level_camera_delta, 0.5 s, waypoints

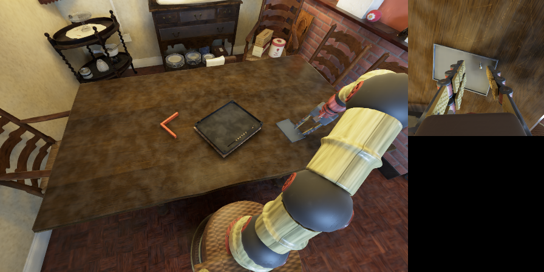R 539 715 548, -12 98 17, 59 21 -78, 40. Base. Camera 1528, 0 82 57, 100 0 0

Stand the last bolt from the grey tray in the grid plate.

R496500498488495491476 B500500500
